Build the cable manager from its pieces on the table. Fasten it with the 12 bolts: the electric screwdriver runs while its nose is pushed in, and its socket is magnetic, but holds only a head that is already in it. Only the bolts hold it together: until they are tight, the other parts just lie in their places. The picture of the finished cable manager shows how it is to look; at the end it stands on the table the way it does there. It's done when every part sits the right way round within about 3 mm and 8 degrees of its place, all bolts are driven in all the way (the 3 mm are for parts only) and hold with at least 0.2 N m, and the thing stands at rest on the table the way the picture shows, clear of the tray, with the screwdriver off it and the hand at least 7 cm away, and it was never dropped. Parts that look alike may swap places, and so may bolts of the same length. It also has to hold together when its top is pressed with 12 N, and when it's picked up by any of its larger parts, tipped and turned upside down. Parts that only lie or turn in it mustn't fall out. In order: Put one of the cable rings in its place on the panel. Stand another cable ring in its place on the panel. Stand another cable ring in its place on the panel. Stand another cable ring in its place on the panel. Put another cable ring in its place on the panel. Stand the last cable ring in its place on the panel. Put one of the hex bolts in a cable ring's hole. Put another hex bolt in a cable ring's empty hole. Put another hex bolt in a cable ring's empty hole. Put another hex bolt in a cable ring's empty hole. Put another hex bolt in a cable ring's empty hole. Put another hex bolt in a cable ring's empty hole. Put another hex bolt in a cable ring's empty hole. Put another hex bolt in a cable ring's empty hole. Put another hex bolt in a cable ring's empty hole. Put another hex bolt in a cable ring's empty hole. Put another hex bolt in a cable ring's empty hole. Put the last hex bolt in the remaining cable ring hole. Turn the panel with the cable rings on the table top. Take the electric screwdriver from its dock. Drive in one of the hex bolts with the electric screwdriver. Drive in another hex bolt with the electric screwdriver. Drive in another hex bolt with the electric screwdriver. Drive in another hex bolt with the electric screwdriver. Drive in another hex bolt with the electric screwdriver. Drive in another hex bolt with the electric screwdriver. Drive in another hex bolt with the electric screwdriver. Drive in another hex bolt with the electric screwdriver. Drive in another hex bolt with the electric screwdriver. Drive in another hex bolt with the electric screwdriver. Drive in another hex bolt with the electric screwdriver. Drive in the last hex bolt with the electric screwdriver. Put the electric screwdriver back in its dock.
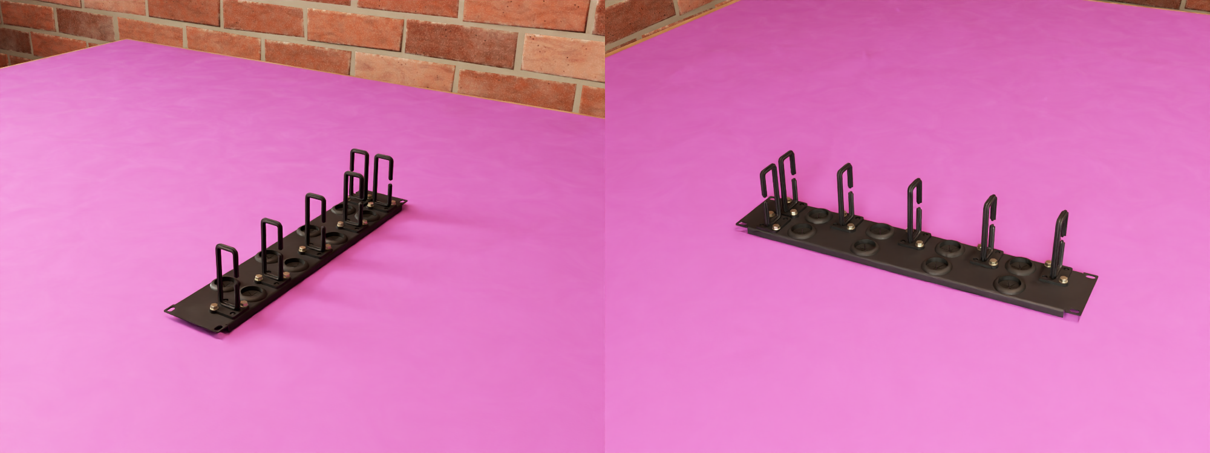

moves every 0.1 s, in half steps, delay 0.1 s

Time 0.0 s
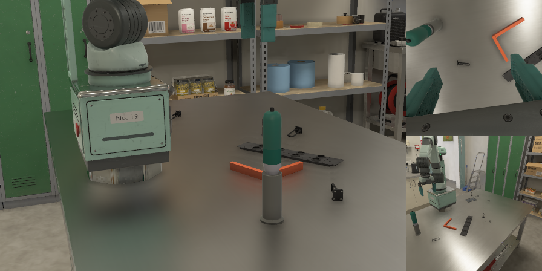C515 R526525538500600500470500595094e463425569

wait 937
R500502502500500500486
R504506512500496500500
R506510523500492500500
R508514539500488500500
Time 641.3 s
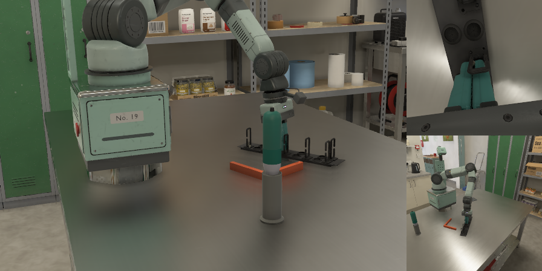C515 R550607609512599489436500423006e497490649

R500500500
hold
R498502500
hold
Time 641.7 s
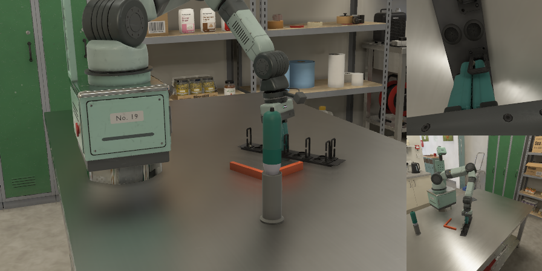C515 R550607609512599489436500423006e497490649

hold
hold
hold
hold
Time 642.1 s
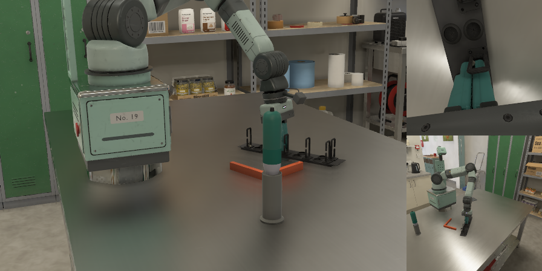C515 R550607609512599489436500423006e497490649

hold
R500500500
hold
hold
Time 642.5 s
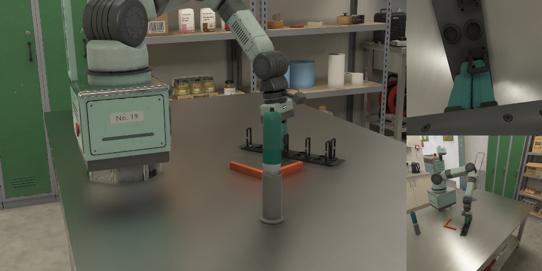C515 R550607609512599489436500423006e497490649

hold
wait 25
R500500500500500500515
R500500500500500500505
hold
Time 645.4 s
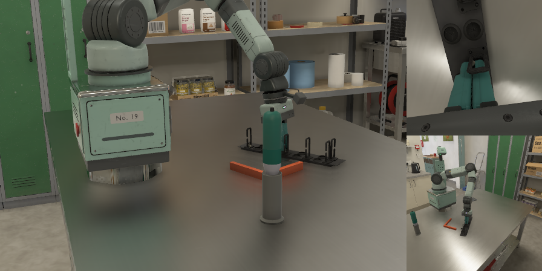C515 R550607609512599489436500423006e497490649

hold
hold
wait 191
R500498500
R498494500
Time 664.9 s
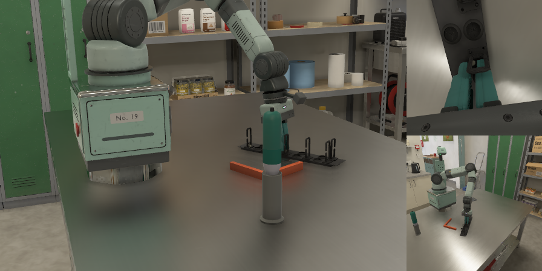C515 R550607609512599489436500423011e497490649

R496484503
R493470505
R487454510498498500500
R478442517498496502500e453460513
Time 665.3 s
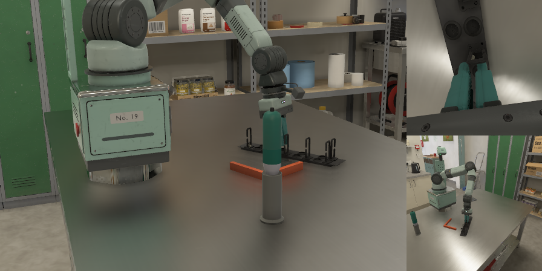C515 R548601611513599489436499423011e494485650

R465442523497494505500
R450454530491488507500
R435466538487480510500
R422484546486472514500
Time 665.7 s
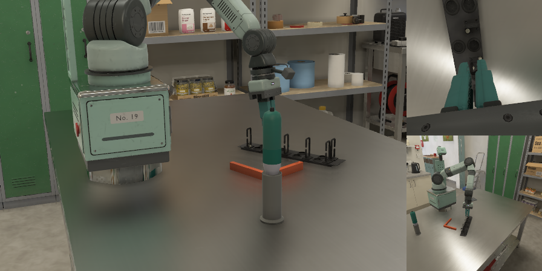C515 R538590617509598485444492417011e479478654

R417500551485468519500
R411504552483468521500
R407502553483466523500
R405502553483466523500
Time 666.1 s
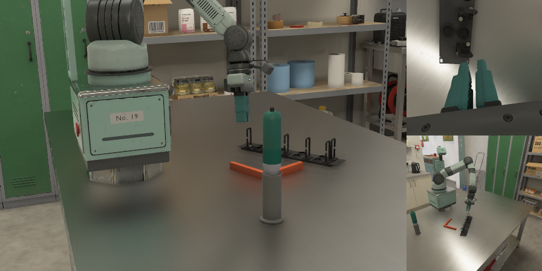C515 R519590628500597474469475408011e461479660

R409504552485466524500
R407506555486466526500
R409504554488468526500
R416502557488468526500e444514504
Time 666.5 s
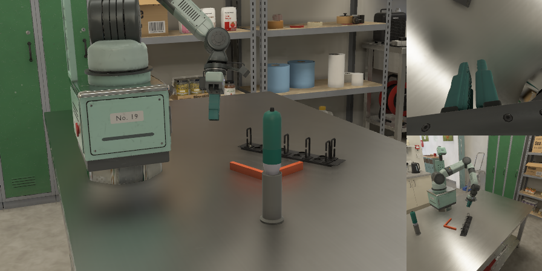C515 R499591640491592463498462407011e445481662

R418502557488468528500
R413502554488468530500
R408504550491468532500
R410506550493470531500
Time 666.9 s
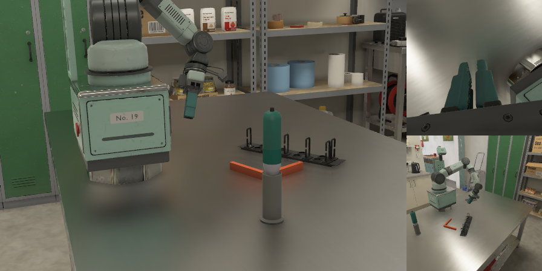C515 R480591651482586452529457414011e436483663

R413506552493472531500
R409504554493472533500
R411504554493472535500
R411506554496474537500
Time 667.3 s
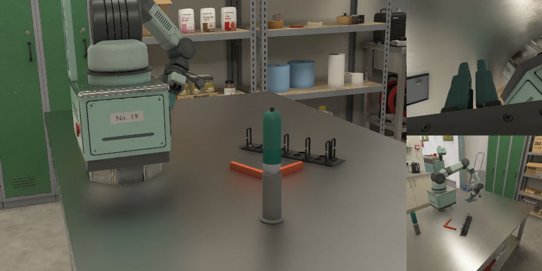C515 R461592663474577442556463425011e432487663

R415506551496474537500
R415506551495476535500
R411508556497478537500
R411510554497478537500
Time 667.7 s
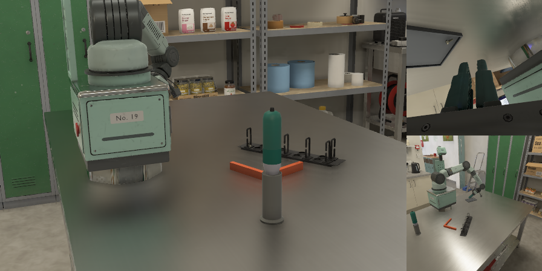C515 R442594674466567434576479439011e432495666

R416512549497480537500
R431518541499486531500
R449526534500490524500
R465534523500494516500
